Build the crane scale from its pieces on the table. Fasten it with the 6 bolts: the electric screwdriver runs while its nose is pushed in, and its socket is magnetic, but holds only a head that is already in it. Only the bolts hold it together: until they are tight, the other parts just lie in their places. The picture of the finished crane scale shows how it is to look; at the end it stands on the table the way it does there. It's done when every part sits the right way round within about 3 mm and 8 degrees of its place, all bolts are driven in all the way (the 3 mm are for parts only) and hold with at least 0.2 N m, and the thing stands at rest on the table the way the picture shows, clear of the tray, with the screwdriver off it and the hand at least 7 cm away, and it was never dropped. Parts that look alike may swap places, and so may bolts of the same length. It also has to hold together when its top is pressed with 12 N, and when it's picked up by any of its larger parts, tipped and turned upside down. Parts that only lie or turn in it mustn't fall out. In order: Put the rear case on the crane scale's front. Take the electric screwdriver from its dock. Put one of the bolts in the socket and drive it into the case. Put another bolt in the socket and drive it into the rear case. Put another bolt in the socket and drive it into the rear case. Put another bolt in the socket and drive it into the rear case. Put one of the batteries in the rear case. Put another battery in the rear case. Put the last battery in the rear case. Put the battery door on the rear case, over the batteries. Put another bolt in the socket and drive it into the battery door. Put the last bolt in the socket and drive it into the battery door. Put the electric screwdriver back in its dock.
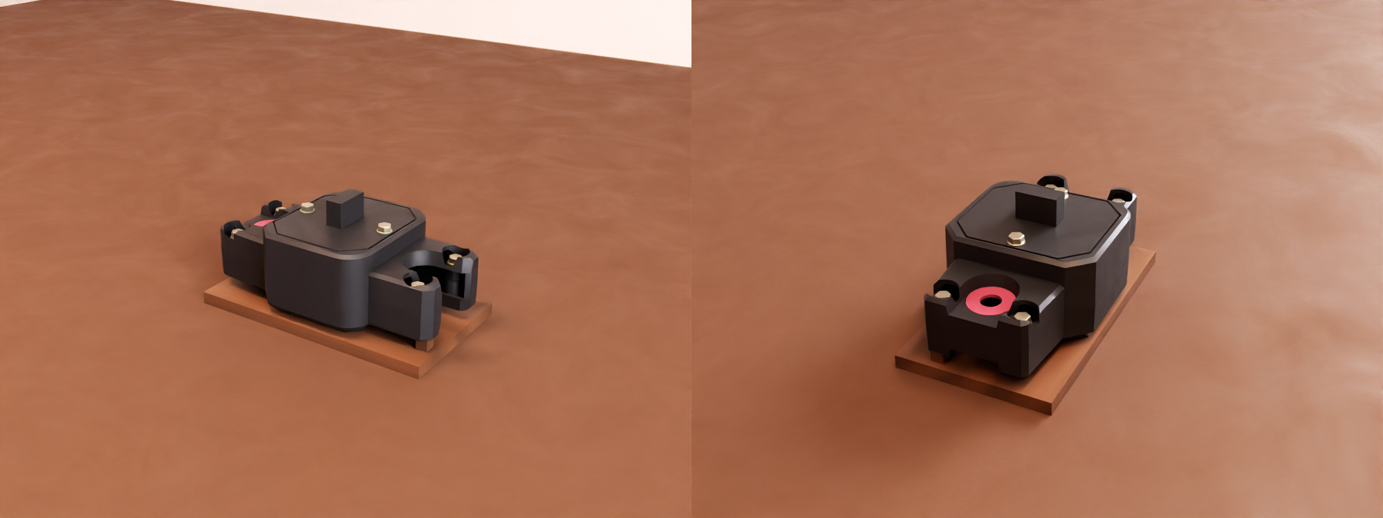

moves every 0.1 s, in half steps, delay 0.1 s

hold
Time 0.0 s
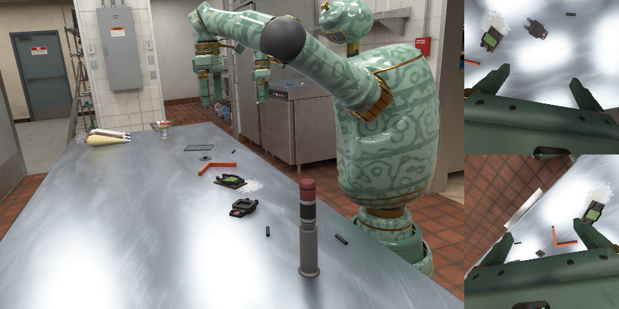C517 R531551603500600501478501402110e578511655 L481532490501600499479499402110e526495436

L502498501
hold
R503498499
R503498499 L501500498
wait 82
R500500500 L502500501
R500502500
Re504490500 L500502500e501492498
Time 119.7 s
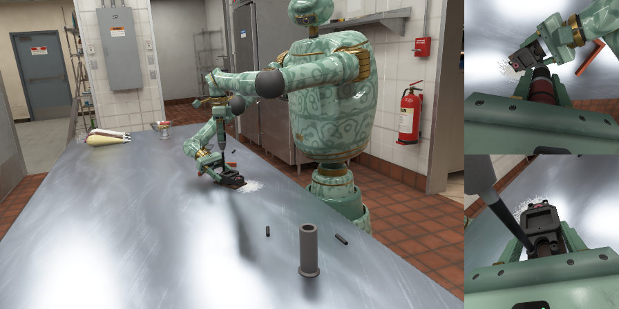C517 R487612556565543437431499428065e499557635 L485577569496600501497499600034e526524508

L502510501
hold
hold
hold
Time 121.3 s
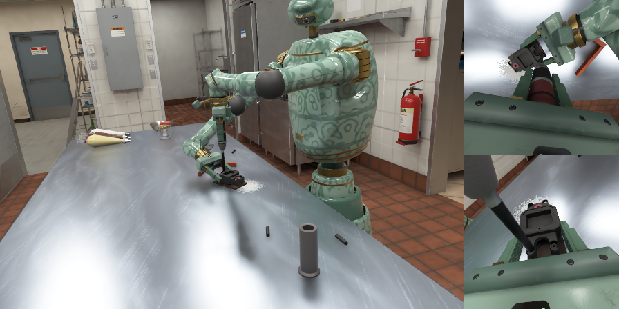C517 R487612556565543437431499428065e499557636 L485577569496600501497499600034e526524508

hold
L503510499
hold
hold
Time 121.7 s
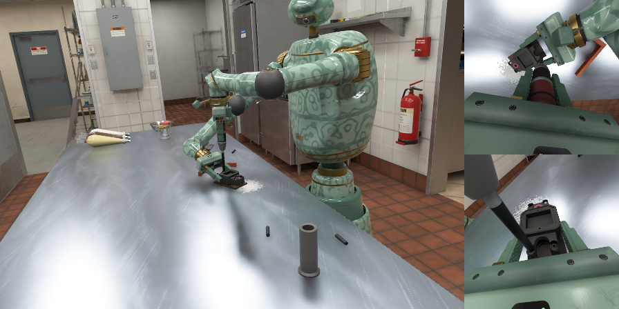C517 R487612556565543437431499428065e499557636 L485578569496600501497499600034e526524508

hold
L502510501
hold
hold
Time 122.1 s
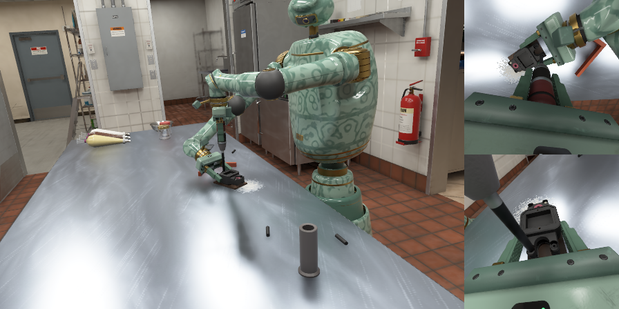C517 R487612556565543437431499428065e499557636 L485578569496600501497499600034e526524508

hold
hold
L503510499
hold
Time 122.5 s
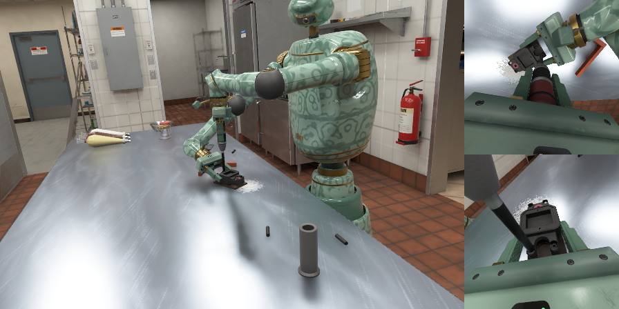C517 R487612556565543437431499428065e499557636 L485578569496600501497499600034e526524508

hold
hold
hold
L502510501
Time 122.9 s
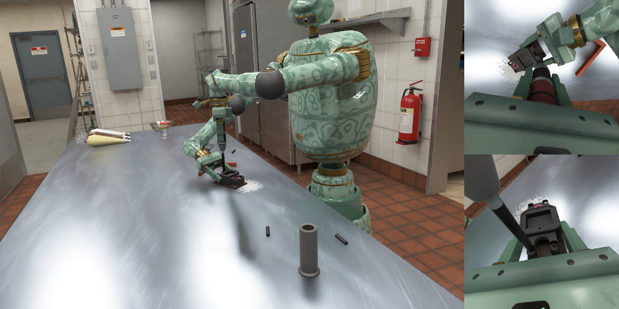C517 R487612556565543437431499428065e499557636 L485578569496600501496499600034e526524508

hold
hold
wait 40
L501506498
L501502498
